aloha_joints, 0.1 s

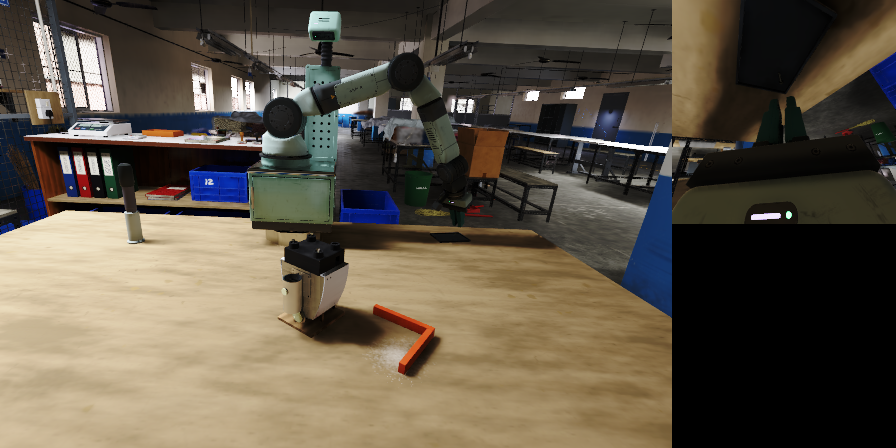R joints -86 62 5 90 -117 -17 75, -69 570 53, -32 34 -88, -72 -69 0, 10. Camera 1076 125 413, -95 1 -32, 0 100 4
[-1.502, 1.085, 0.093, 1.572, -2.043, -0.295, 1.307, 0.11]

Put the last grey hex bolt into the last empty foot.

[-1.496, 1.098, 0.104, 1.568, -2.035, -0.284, 1.292, 0.14]
